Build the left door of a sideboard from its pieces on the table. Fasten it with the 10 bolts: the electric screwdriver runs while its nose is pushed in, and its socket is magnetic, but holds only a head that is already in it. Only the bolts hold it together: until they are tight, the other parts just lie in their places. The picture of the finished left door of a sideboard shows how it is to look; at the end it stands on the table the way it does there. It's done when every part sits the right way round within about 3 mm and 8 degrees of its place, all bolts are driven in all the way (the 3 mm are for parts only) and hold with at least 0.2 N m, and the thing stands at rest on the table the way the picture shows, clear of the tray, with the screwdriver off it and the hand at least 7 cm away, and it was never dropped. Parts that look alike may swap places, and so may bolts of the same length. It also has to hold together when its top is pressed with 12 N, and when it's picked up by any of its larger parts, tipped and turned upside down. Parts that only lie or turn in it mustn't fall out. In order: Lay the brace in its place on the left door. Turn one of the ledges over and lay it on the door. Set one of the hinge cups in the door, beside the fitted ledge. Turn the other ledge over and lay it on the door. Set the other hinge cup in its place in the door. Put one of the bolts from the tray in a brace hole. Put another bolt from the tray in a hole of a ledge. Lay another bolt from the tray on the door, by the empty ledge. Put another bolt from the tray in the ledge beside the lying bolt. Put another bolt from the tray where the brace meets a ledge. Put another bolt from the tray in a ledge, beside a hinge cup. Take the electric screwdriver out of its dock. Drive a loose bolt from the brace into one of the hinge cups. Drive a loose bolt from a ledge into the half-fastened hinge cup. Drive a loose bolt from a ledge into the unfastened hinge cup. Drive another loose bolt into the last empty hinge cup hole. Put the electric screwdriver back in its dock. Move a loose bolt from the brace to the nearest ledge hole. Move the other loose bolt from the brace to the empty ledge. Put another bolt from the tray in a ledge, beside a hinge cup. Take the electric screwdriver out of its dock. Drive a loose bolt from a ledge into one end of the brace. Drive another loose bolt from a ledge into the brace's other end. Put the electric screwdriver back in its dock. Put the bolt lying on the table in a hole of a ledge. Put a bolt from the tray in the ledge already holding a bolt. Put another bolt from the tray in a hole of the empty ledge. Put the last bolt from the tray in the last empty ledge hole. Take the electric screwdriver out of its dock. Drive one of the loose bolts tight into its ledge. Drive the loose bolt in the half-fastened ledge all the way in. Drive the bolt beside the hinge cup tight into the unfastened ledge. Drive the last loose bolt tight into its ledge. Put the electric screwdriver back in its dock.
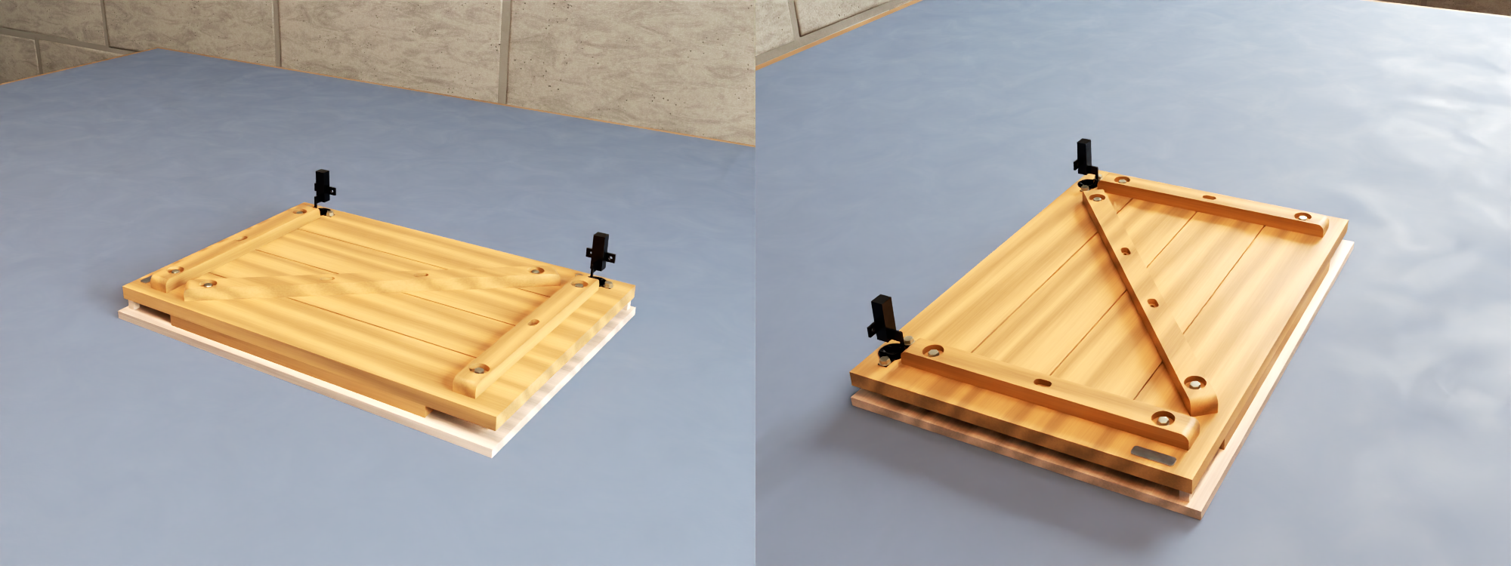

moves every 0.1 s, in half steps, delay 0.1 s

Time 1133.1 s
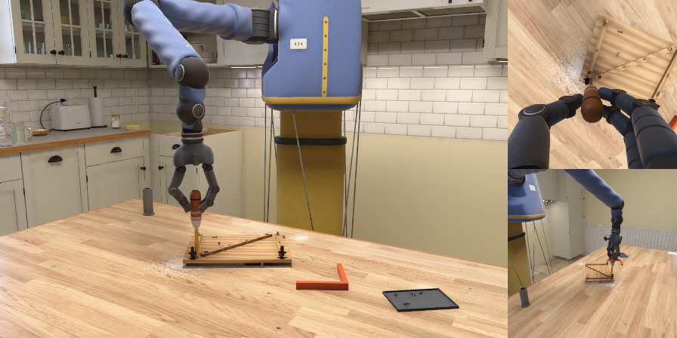C511 R460581559503600503596497527018t500475675i515518677m485514676e412438638

hold
hold
R502504504
hold
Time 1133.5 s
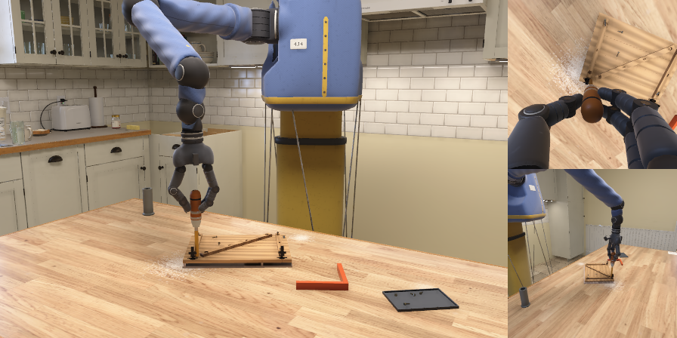C511 R460581559503600503596497527018t500475675i515518677m485514676e412438638

hold
R502504504
hold
hold
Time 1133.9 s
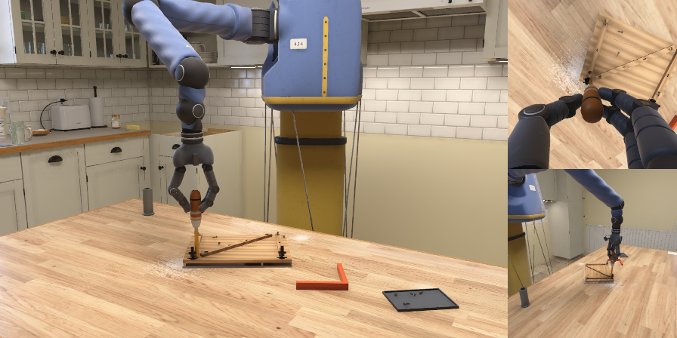C511 R460581559503600503596497527018t500475675i515518676m485514676e412438638

R504504504
hold
R504506504
hold
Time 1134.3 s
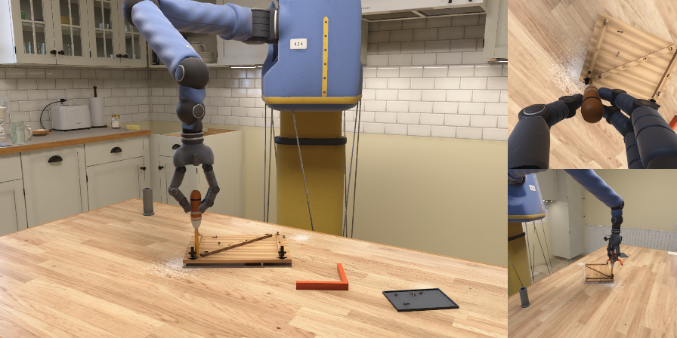C511 R460581559502600503596497527018t500475675i515518676m485514676e412438637

hold
R502504504
hold
hold
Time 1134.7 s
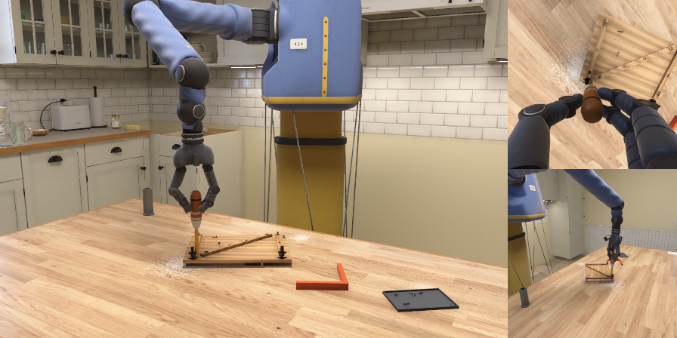C511 R460581559502600503596497527018t500475675i515518676m485514676e412438637

hold
R502506506
R502506504m500489496
hold
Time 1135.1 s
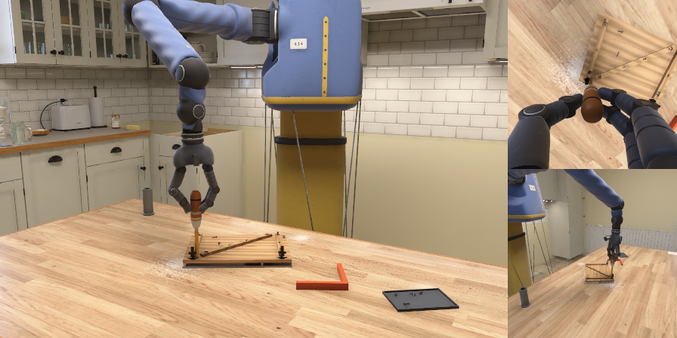C511 R460582559502600503596497527018t500475675i515518676m485514676e412438637

hold
R504506504
hold
R502506504
